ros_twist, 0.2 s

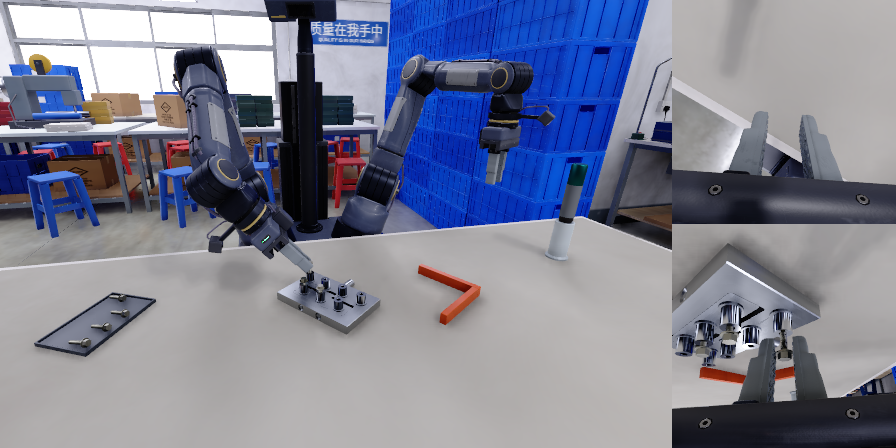R 450 -85 57, 1 66 -75, -100 0 -1, 14. L 332 401 172, 1 0 -100, 50 -86 1, 25. Base. Camera 1046 -164 369, -91 22 -36, 23 97 0

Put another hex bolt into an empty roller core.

right_twist: {linear: {x: -0.002, y: -0.002, z: -0.019}, angular: {x: 0.00, y: 0.00, z: 0.00}}
right_gripper: {position: 0.000}
left_twist: {linear: {x: 0.000, y: 0.000, z: 0.000}, angular: {x: 0.00, y: 0.00, z: 0.00}}
left_gripper: {position: 0.025}
cmd_vel: {linear: {x: 0.000, y: 0.000}, angular: {z: 0.00}}
